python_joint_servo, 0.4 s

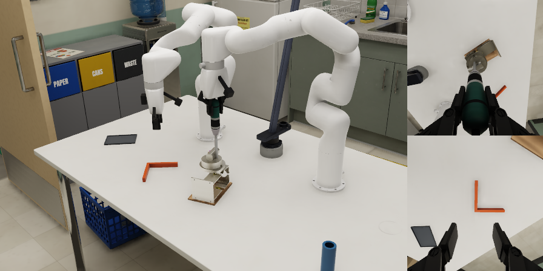R joints -10 -24 18 142 8 61 -132, 403 -270 210, 0 0 -100, 70 71 0, 60. L joints 15 -12 27 111 5 80 119, 362 30 334, 2 1 -100, 98 -21 1, 33. Camera 1446 1161 953, -61 -67 -42, -73 69 -5
right.servo_j([-0.168, -0.411, 0.314, 2.477, 0.140, 1.064, -2.310])
right.gripper.move(0.060)
left.servo_j([0.256, -0.211, 0.476, 1.935, 0.081, 1.389, 2.073])
left.gripper.move(0.033)

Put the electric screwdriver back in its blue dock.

left.servo_j([0.255, -0.207, 0.473, 1.917, 0.086, 1.407, 2.069])
left.gripper.move(0.000)
